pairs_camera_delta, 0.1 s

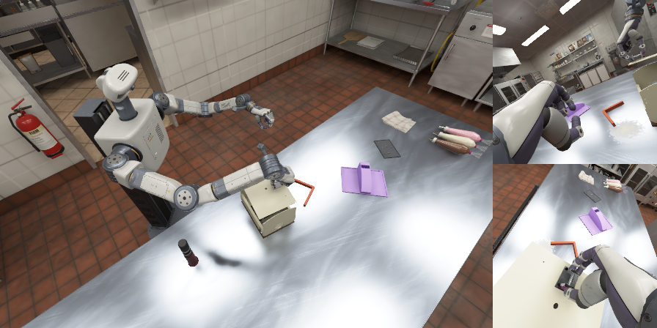R 135 75 1028, -19 53 83, 90 -25 36, 31, tips 15 23 124, 23 69 125, 6 70 125, -11 43 56, -22 42 51. L 118 -190 1287, 42 89 18, -60 12 79, 3, tips 17 -34 107, 18 -60 108, 6 -43 74, -10 -40 66, -21 -39 59. Base. Camera 1075, -7 -66 -75

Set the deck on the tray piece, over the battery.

R: position x=+5 y=-2 z=+14 rotation rx=-0.2 ry=-1.6 rz=-1.9 grip=-15 thumb thumb_x=+6 thumb_y=+43 thumb_z=-20 index index_x=-2 index_y=-23 index_z=-8 middle middle_x=+0 middle_y=-21 middle_z=-9 ring ring_x=+0 ring_y=+0 ring_z=+0 little little_x=+0 little_y=+0 little_z=+0 | L: position x=-1 y=-1 z=-1 rotation rx=+0.0 ry=+0.1 rz=-0.1 grip=+1 thumb thumb_x=+0 thumb_y=+1 thumb_z=+0 index index_x=+0 index_y=+0 index_z=+0 middle middle_x=+0 middle_y=+0 middle_z=+0 ring ring_x=+0 ring_y=+0 ring_z=+0 little little_x=+0 little_y=+0 little_z=-1
